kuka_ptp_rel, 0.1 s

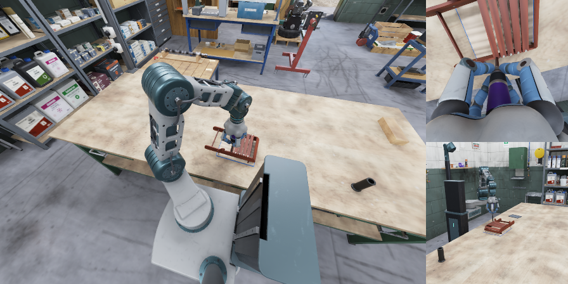R joints 39 90 10 116 1 52 112, -30 -363 172, -2 -1 -100, -46 89 0, 21, tips 0 -20 156, 19 0 156, 0 20 156, -19 0 155. Torso joints 571. Base. Head -75 54. Camera -41 93 773, 15 -57 -81, -97 -26 0

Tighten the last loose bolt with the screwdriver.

PTP_REL {A1 0.01, A2 -0.03, A3 0.16, A4 0.02, A5 0.00, A6 -0.18, A7 0.02}
GRIP(5.7)
